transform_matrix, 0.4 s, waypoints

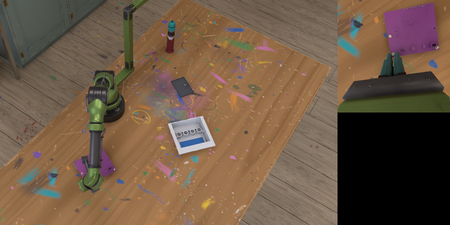R 204 -374 51, -39 20 -90, 39 92 4, 8. Camera 841 -889 1657, -29 51 -81, 83 56 6
matrix: -0.836 0.387 -0.390 0.204 0.333 0.921 0.202 -0.374 0.437 0.039 -0.899 0.051; gripper: 0.008

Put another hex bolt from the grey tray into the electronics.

matrix: -0.836 0.388 -0.388 0.205 0.335 0.921 0.199 -0.375 0.434 0.036 -0.900 0.043; gripper: 0.007
